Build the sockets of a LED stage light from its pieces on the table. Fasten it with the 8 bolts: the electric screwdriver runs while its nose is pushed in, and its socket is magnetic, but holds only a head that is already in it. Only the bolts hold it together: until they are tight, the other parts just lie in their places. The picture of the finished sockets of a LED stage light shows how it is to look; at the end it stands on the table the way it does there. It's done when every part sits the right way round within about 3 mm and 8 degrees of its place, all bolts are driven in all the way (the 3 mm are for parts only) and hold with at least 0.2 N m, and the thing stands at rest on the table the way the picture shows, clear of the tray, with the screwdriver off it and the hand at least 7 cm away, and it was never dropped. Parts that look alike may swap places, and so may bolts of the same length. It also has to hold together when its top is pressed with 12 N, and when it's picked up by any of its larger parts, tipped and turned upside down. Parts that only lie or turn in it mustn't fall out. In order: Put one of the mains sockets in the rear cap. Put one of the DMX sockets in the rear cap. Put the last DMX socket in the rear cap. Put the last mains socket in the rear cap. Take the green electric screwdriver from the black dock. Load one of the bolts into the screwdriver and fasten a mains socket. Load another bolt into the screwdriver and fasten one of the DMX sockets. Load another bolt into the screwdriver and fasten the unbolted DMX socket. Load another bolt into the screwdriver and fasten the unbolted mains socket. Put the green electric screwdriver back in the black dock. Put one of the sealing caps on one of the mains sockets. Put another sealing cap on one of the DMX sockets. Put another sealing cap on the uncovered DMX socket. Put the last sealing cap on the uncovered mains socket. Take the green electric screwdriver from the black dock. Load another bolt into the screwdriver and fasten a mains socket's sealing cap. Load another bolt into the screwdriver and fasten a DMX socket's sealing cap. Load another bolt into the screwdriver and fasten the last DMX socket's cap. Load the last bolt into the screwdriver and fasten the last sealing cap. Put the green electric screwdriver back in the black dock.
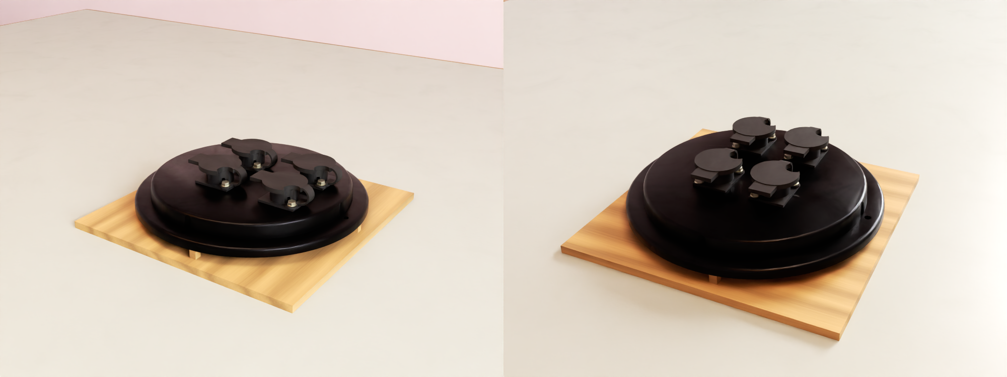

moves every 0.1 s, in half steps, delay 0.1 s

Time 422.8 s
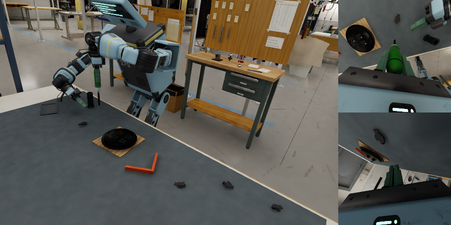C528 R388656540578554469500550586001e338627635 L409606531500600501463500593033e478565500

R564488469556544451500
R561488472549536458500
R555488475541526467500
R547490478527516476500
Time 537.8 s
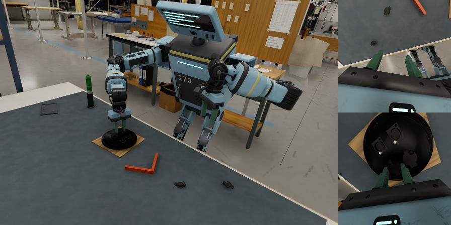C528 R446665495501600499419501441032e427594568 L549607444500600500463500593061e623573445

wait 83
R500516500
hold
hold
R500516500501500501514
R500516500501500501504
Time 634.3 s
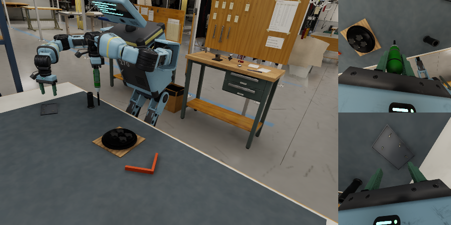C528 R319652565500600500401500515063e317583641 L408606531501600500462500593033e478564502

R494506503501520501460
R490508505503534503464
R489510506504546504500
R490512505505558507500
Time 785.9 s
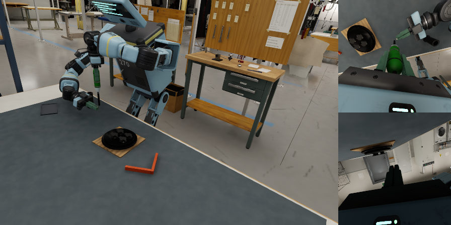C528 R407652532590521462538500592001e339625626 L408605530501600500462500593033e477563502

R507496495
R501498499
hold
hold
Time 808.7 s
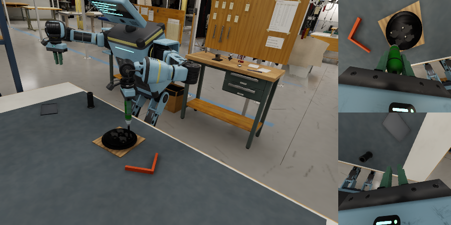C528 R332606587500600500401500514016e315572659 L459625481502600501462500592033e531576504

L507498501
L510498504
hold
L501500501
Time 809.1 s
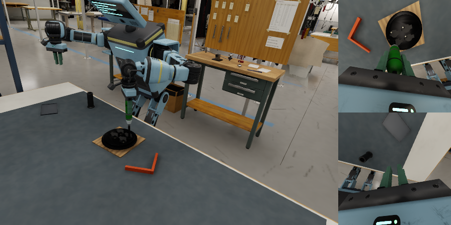C528 R332606587500600500401500514016e315572659 L460625482501600500462500592033e533576505

L496502504
L493502507
hold
hold
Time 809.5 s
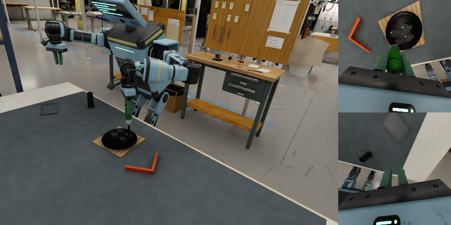C528 R332606587500600500401500514016e315572659 L459625482502600499462502592033e532576505

L501502499
L501502496
hold
hold
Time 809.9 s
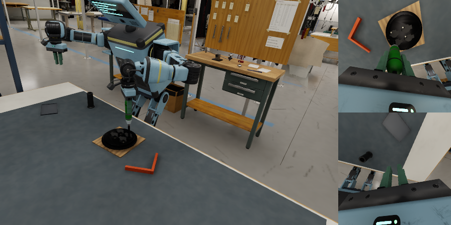C528 R332606587500600500401500514016e315572659 L459625482502600500462500592033e532576505

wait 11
L501502499
hold
L501504499
L501506499
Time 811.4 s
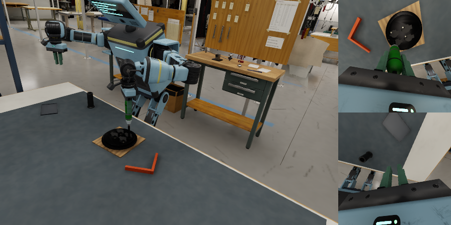C528 R332606587500600500401500514016e315572659 L459625482502600501462500592033e532576505

L500508497
L500508497
L500508500
hold
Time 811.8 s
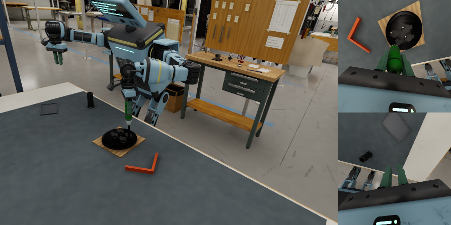C528 R332606587500600500401500514016e315572659 L459626482502600501462500592033e532577505

L500506500
hold
hold
hold
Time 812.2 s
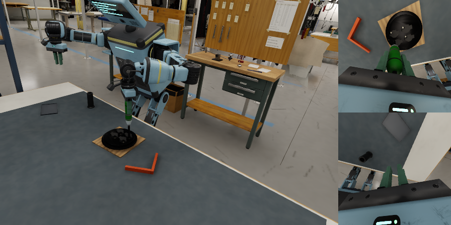C528 R332606587500600500401500514016e315572659 L459626482502600501462500592033e532577505

hold
L500508500
hold
hold
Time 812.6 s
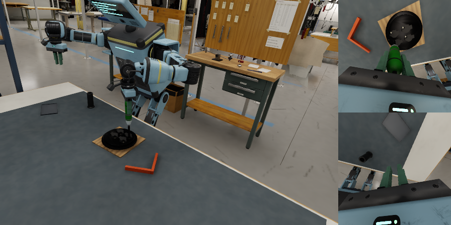C528 R332606587500600500401500514016e315572659 L459626482502600501462500592033e532577505

L500506497
hold
hold
L500508500
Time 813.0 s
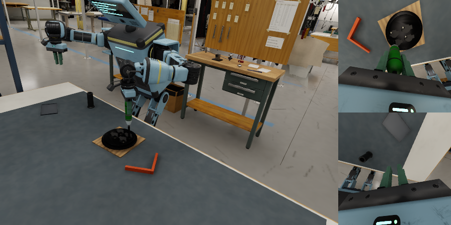C528 R332606587500600500401500514016e315572659 L459626482502600501462500592033e532577505

hold
hold
hold
hold
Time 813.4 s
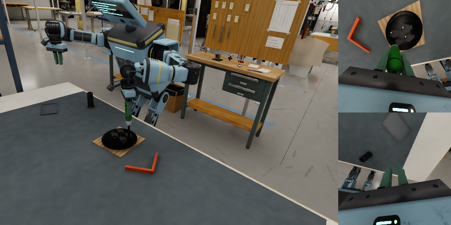C528 R332606587500600500401500514016e315572659 L459626482502600501462500592033e532577505

L501508499
hold
hold
hold
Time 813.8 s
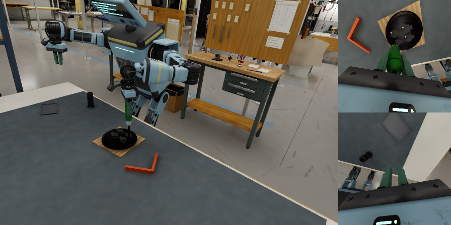C528 R332606587500600500401500514016e315572659 L459626482502600501462500592033e532577505

hold
hold
hold
hold
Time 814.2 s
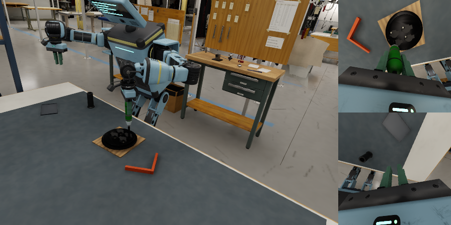C528 R332606587500600500401500514016e315572659 L459627482502600501462500592033e532577505

hold
hold
hold
L501506499
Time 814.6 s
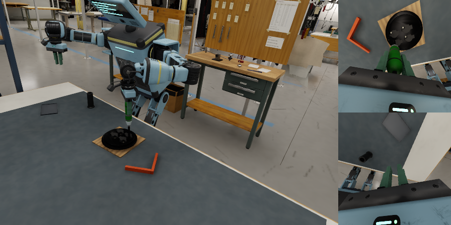C528 R332606587500600500401500514016e315572659 L459627482502600501462500592033e532577505

hold
hold
hold
hold
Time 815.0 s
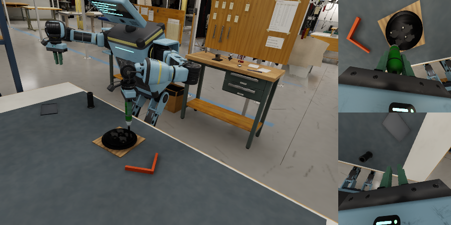C528 R332606587500600500401500514016e315572659 L460627482501600501461500592033e532577505

hold
hold
hold
hold
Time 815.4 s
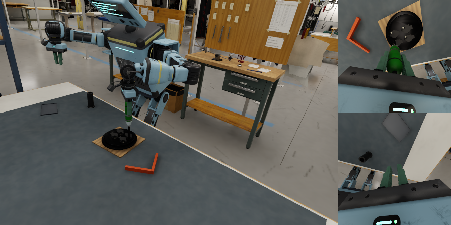C528 R332606587500600500401500514016e315572659 L460627482502600501462500592033e532577505

hold
hold
hold
hold
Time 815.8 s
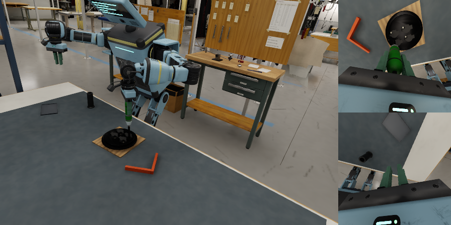C528 R332606587500600500401500514016e315572659 L460627482502600501462500592033e532577505

hold
hold
L501502499
L500498497
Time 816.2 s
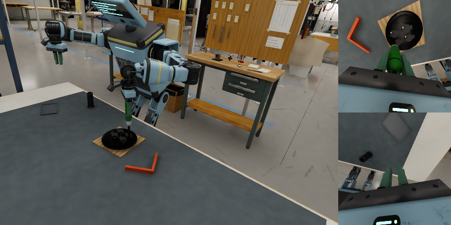C528 R332606587500600500401500514016e315572659 L459627482502600501462500592033e532577505

L499504499
L499512499
hold
hold
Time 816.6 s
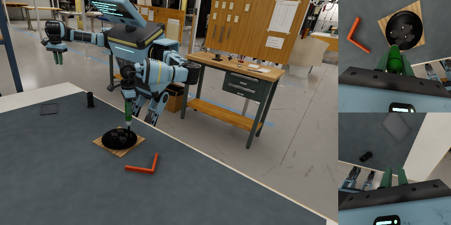C528 R332606587500600500401500514016e315572659 L459627482502600501461500592033e532577505

hold
hold
hold
hold
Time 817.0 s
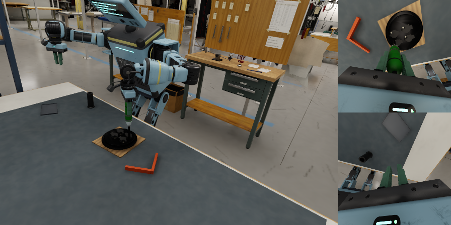C528 R332606587500600500401500514016e315572659 L459627482502600501462500592033e532577505

hold
L500504497499498501500
L500500500499494501500
L500498500499492501500
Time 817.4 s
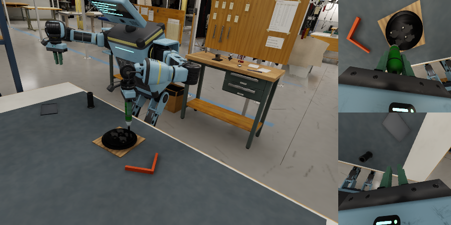C528 R332606587500600500401500514016e315572659 L459627482502600501461500592033e532577505

L499498499
L500496497500496500500
L499494499
L500492500499498501500
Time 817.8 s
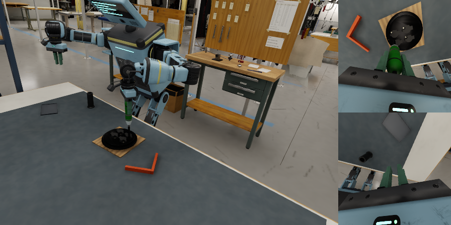C528 R332606587500600500401500514016e315573659 L459626481502600501457500590033e532577505

hold
hold
hold
hold
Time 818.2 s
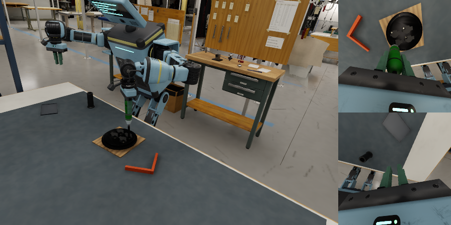C528 R332606587500600500401500514016e315572659 L459625481501600500457500590033e532577505

L500498500
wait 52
L500492500
L500484500
L499474504
L492466512
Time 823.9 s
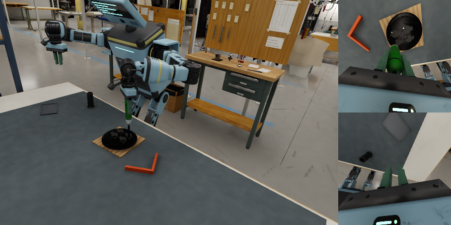C528 R332606587500600500401500514016e315572659 L459623482501600501457500590033e532576505

L481460523
L468458538e478480491
L456464552
L446476565500502500500
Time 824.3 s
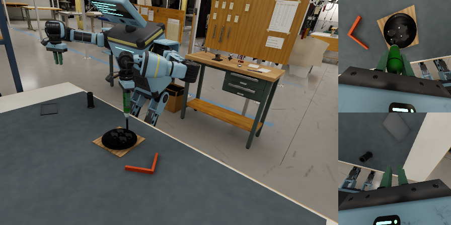C528 R332607587500600500401500514016e314573659 L454615488501600500457500590033e527573503

L441482571
L438482574
L435482574501502501500
L435484574e432482489
